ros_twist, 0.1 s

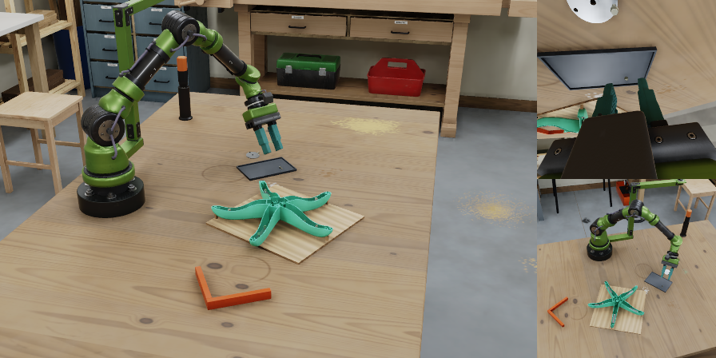R 348 330 54, 42 -33 -85, 62 78 0, 32. Camera 789 -1380 809, -23 87 -44, 97 25 -1

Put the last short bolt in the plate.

twist: {linear: {x: 0.044, y: -0.036, z: 0.004}, angular: {x: -0.40, y: -0.56, z: 0.05}}
gripper: {position: 0.032}
